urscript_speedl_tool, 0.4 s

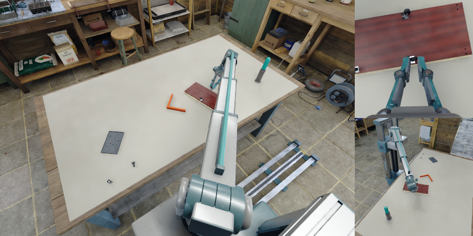R 255 840 933, -42 84 -34, -65 -1 76, 14. Base. Camera 902, 0 79 61, 100 0 0

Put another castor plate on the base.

speedl(in_tool([-0.005, 0.001, 0.003, 0.01, 0.03, 0.00]), a=5)
rq_move(230)
set_base([0.000, 0.000, 0.000])
